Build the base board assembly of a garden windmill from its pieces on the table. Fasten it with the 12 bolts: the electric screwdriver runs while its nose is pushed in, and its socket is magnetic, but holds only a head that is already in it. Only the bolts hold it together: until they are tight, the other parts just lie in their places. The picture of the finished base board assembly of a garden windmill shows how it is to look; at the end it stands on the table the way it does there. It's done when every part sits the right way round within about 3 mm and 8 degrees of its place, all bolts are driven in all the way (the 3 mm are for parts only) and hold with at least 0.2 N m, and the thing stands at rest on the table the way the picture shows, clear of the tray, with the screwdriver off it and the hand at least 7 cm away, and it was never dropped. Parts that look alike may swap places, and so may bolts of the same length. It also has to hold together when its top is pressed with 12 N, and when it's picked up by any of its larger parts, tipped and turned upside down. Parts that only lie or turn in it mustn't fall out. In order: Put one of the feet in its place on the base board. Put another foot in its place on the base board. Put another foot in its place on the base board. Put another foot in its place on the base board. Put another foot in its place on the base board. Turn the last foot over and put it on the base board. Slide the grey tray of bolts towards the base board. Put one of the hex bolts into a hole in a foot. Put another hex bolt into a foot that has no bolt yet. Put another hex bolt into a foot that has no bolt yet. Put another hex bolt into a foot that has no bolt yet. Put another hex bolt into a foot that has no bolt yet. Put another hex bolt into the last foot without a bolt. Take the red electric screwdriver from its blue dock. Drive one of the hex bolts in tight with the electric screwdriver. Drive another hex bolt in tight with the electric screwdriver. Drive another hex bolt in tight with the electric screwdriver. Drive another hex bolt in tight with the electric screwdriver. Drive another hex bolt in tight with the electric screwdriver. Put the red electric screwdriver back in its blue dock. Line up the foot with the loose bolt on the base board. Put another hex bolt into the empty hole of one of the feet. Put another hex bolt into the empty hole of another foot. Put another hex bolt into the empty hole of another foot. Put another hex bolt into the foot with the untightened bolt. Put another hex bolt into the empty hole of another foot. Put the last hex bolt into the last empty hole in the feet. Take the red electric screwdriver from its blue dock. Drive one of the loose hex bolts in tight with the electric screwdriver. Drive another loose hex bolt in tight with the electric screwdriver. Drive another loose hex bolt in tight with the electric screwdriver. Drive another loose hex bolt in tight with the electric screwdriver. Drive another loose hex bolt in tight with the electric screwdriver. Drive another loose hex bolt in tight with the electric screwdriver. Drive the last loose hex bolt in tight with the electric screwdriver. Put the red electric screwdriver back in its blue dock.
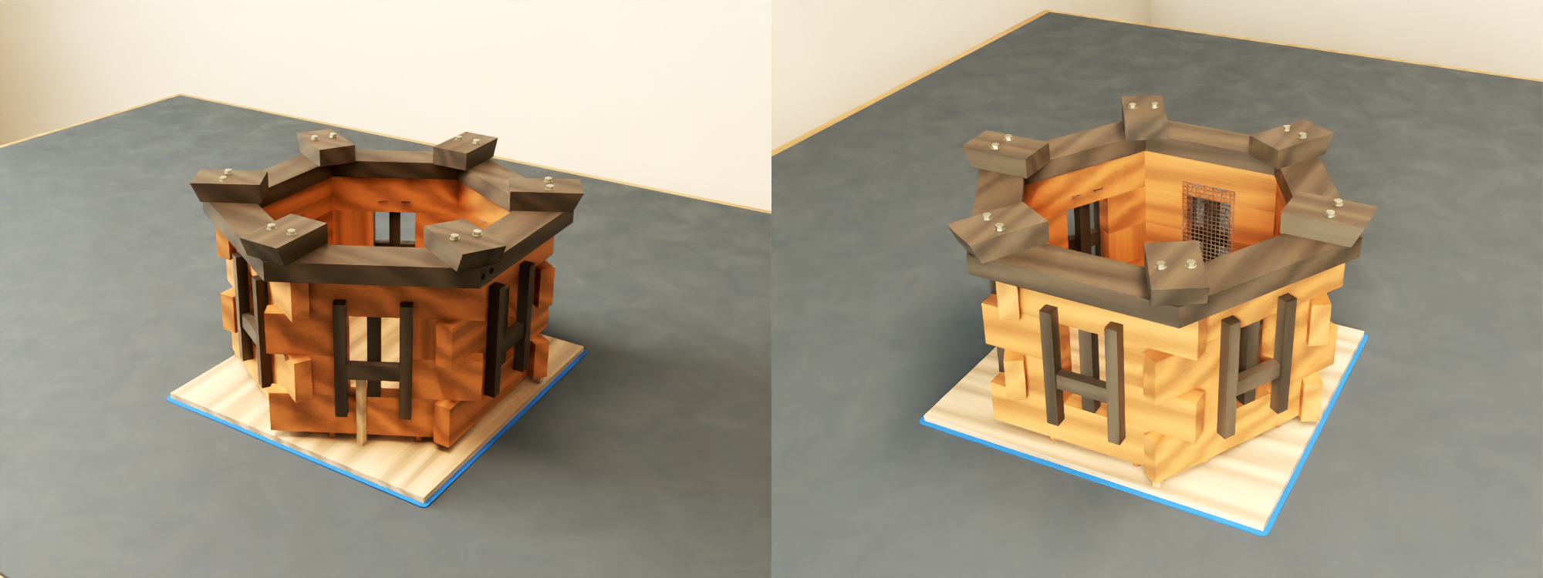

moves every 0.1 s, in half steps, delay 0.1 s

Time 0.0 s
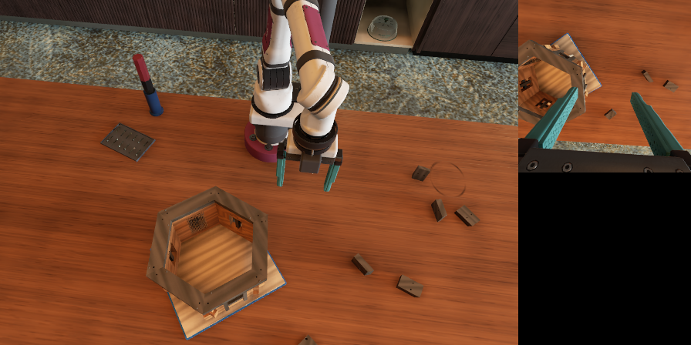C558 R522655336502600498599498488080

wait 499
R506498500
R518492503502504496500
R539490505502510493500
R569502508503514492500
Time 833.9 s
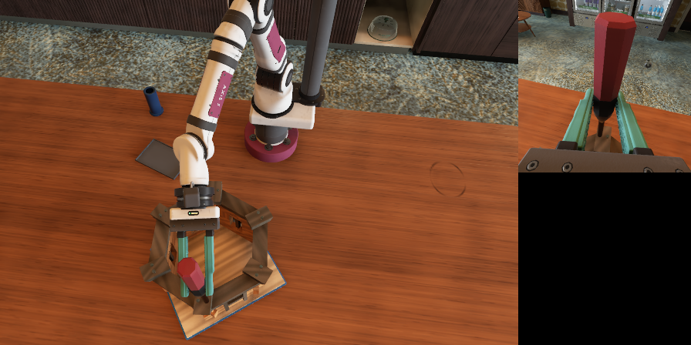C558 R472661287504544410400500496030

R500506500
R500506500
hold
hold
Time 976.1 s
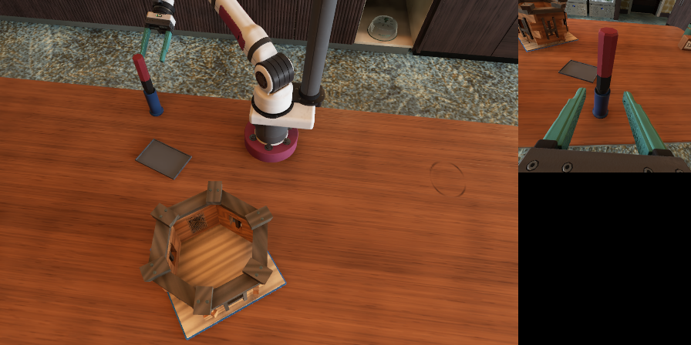C558 R414696475480544413403500523056

hold
hold
hold
hold
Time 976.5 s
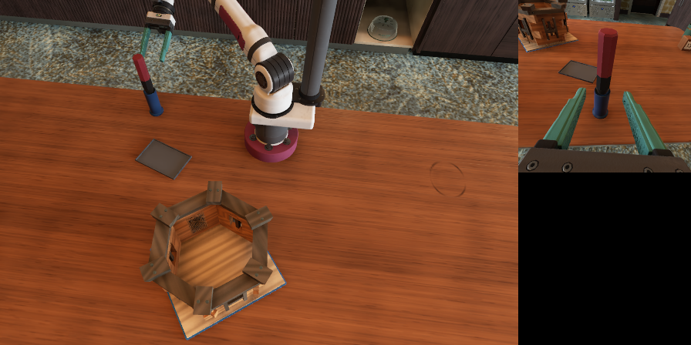C558 R414696475480544412403500523056

hold
hold
hold
hold
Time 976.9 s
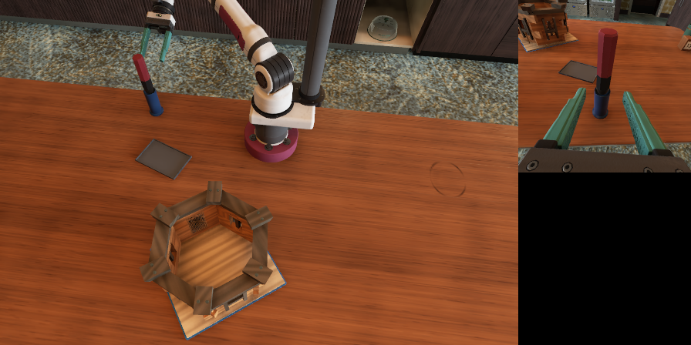C558 R414696475480544412403500522056

done
